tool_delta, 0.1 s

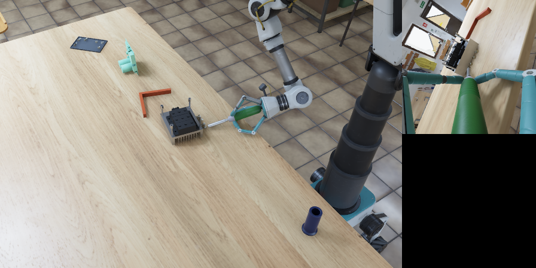R 109 1111 1147, -95 29 -15, 28 96 4, 22, tips 0 -17 165, 15 10 166, -15 10 165. Base. Camera 1141, 1 72 69, 100 -1 0

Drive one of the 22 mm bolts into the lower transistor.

R500499504499500500485t500514493i477489483m522488486 B500500500
